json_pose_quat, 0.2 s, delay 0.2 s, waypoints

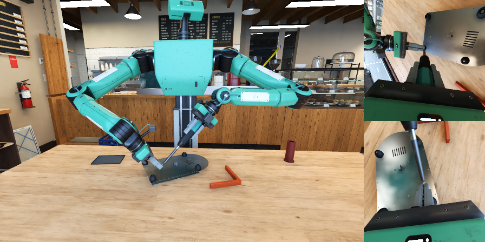R 502 -72 79, -26 58 -78, 91 41 0, 2. L 446 51 201, 29 -63 -72, -30 65 -70, 28. Base. Camera 1146 82 431, -97 -9 -24, -9 100 -1
{"right": {"position": [0.502, -0.072, 0.079], "rotation": [0.281, -0.512, -0.791, -0.182], "gripper": 0.002}, "left": {"position": [0.446, 0.051, 0.201], "rotation": [0.079, -0.198, 0.905, -0.368], "gripper": 0.028}, "base": [0.000, 0.000, 0.000]}

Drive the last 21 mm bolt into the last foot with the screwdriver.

{"right": {"position": [0.501, -0.070, 0.079], "gripper": 0.000}, "left": {"position": [0.446, 0.051, 0.202], "rotation": [0.079, -0.201, 0.904, -0.369], "gripper": 0.000}}
